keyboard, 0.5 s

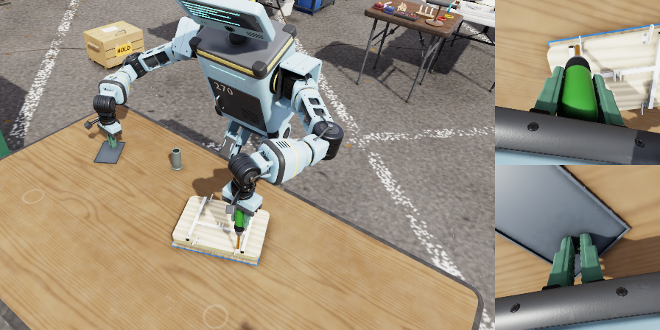R -524 1078 1345, 0 100 0, -77 0 64, 9. L 40 888 770, 0 100 1, -82 0 57, 33. Base. Camera 1094, 5 65 76, 100 -7 0

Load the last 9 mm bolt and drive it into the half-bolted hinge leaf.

R> d9 r9 w5 e14 L> x10
